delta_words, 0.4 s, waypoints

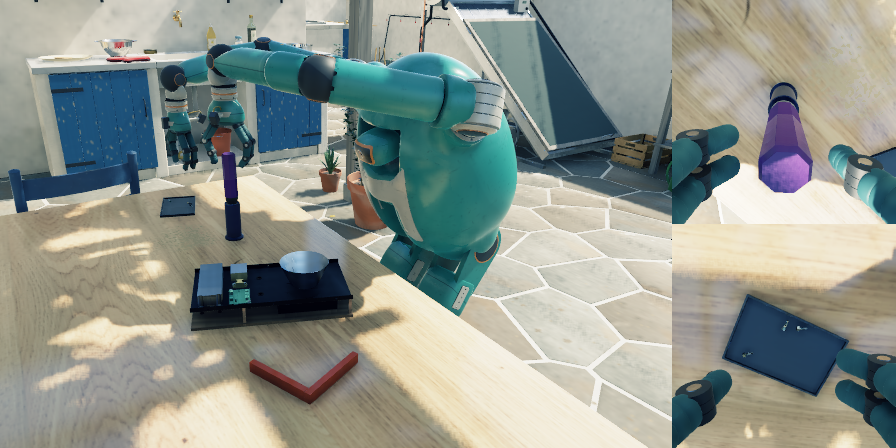R -440 453 1503, 0 100 0, 65 0 -76, 69, tips 0 -44 144, 12 43 145, -12 42 145. L -259 378 1278, 0 100 0, -97 0 23, 60, tips 0 39 145, 12 -38 146, -12 -38 146. Base. Camera 590, 1 39 92, 100 -1 0

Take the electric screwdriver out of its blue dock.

R right 0 open 1t500500500i500500500m500500500 L down 70 tipaway 0 open 1t500500500i500500500m500500500 B500500500
